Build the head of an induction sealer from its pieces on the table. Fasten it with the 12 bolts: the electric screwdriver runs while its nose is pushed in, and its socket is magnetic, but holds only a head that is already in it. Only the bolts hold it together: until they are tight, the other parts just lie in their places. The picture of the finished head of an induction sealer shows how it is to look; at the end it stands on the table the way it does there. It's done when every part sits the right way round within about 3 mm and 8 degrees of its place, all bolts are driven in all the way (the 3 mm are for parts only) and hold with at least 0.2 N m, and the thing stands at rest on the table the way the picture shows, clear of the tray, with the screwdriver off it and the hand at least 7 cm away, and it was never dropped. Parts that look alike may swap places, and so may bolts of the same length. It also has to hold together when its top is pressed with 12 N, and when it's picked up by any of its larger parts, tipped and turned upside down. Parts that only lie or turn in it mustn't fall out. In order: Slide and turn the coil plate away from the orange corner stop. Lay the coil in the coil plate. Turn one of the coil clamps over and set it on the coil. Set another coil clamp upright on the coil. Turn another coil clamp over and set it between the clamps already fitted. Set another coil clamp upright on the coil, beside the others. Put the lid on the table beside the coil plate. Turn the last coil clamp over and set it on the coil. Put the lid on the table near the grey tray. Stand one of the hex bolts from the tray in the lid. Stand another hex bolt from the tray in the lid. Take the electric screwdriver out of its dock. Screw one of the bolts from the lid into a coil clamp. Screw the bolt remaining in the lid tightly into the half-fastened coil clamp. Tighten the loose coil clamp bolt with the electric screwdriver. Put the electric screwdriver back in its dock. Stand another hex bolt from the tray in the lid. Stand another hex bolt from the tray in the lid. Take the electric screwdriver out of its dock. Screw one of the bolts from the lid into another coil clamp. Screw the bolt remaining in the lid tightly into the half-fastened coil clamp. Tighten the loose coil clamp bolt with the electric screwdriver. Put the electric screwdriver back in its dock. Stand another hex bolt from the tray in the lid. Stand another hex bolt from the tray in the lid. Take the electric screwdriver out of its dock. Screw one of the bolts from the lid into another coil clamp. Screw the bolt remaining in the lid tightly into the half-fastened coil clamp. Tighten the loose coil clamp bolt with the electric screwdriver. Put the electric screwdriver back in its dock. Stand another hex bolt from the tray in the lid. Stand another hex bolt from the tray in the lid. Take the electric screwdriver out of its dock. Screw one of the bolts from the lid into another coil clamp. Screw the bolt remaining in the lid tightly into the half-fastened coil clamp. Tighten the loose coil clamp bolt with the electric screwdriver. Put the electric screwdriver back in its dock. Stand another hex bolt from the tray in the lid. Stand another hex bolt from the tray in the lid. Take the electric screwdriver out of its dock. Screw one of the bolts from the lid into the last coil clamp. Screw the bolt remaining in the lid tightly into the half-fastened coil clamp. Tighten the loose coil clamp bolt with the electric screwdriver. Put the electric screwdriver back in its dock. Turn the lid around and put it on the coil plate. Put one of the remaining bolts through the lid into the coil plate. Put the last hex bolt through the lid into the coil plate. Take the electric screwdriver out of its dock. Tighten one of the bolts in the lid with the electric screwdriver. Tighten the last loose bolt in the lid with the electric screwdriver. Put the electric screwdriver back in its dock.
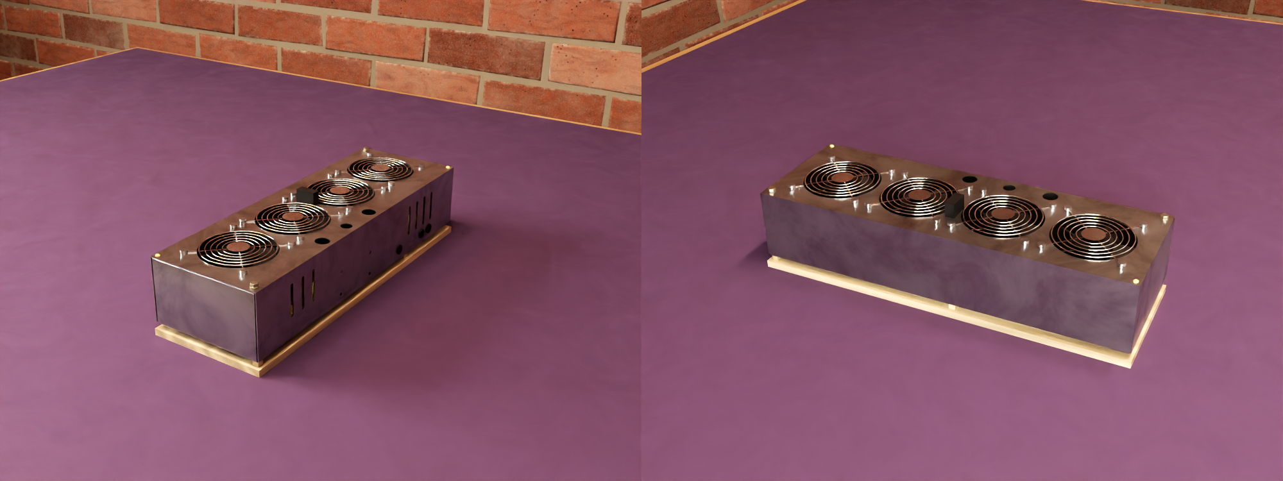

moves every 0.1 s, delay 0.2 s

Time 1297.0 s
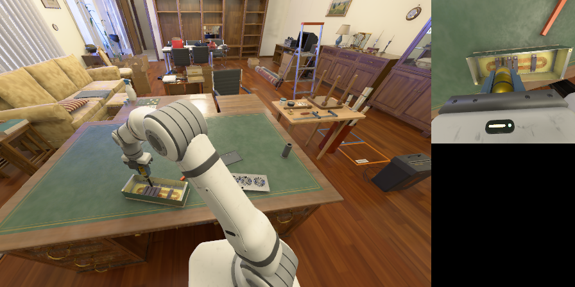C542 R413644356500600497599500486033e482544307

hold
hold
R500504499
hold
hold
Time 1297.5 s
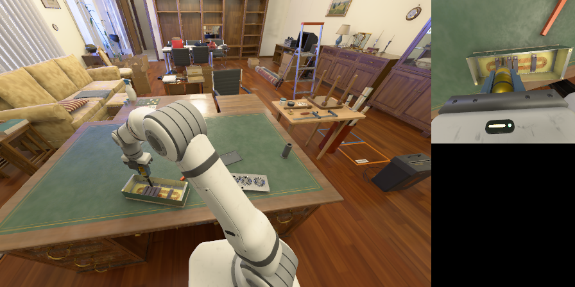C542 R413644356500600497599499486033e482544307

hold
hold
hold
R501504500
hold
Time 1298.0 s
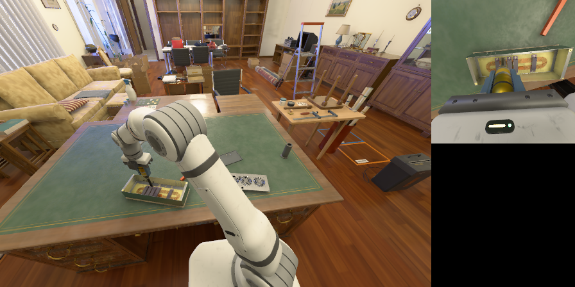C542 R413644356500600497599499486033e482544307

hold
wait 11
R500502500
R500499500
R500498499
R500498499
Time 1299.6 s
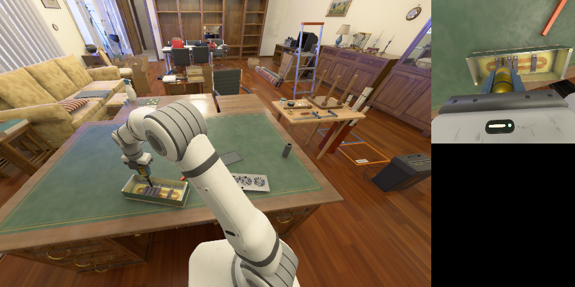C542 R413644356500600497599499486033e482544307

R500496500
R500495500
R500495500
hold
hold
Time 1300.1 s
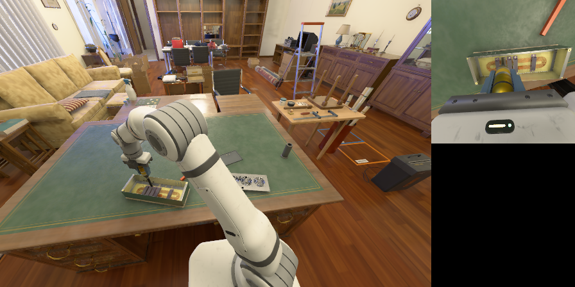C542 R413643356500600497599499486033e483544306

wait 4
R500498499
R500495499
R500492499
R499486499
R499481500
